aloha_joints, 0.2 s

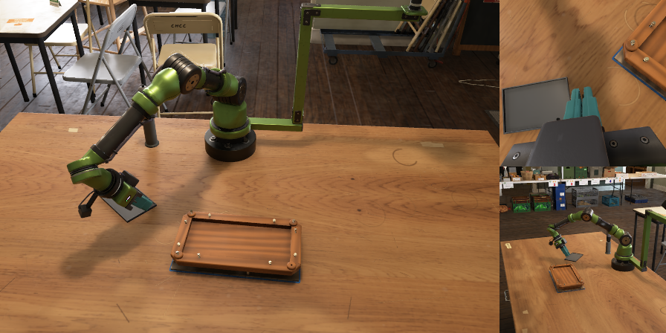R joints 17 53 -25 73 -17 115 139, 361 -192 66, -43 38 -82, 67 74 0, 6. Camera 1166 121 830, -79 -4 -61, -6 100 1
[0.292, 0.926, -0.435, 1.272, -0.293, 2.012, 2.434, 0.06]

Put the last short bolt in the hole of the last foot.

[0.129, 0.816, -0.433, 1.377, -0.292, 1.830, 2.454, 0.00]
